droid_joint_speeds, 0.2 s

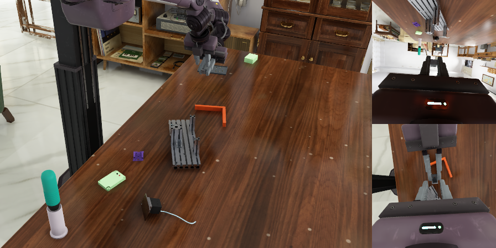R joints 108 34 -114 105 -49 18 -105, 475 -24 275, 0 42 -91, 100 0 0, 30. L joints 75 49 -104 99 -15 29 56, 477 3 226, 1 -91 -42, 100 1 0, 17. Torso joints 800. Base. Camera 877 -1321 873, -28 79 -54, 93 36 4

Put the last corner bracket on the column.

[-0.14, -0.11, -0.04, -0.08, 0.09, -0.10, -0.03, 0.73, 0.00, 0.00, 0.00, 0.01, 0.00, -0.01, 0.00, 1.00, 0.000, 0.000, 0.000, 0.00]
